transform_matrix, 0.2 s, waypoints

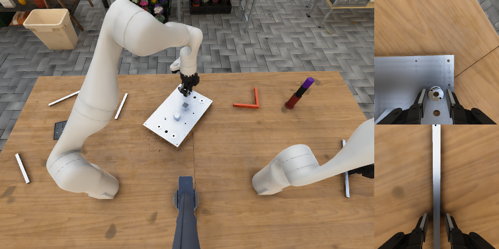R 100 -701 28, 0 0 -100, -36 -93 0, 32. L 520 -22 69, 0 0 -100, 79 -61 0, 36. Camera -94 -2 808, 49 -1 -87, -2 -100 0
right matrix: 0.933 -0.360 -0.001 0.100 -0.360 -0.933 -0.003 -0.701 0.000 0.003 -1.000 0.028; gripper: 0.032
left matrix: 0.609 0.793 0.000 0.520 0.793 -0.609 0.001 -0.022 0.001 -0.001 -1.000 0.069; gripper: 0.036

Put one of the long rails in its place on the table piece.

right matrix: 0.935 -0.353 -0.001 0.100 -0.353 -0.935 -0.003 -0.700 0.000 0.003 -1.000 0.028; gripper: 0.000
left matrix: 0.610 0.792 -0.003 0.519 0.792 -0.610 0.004 -0.021 0.001 -0.005 -1.000 0.068
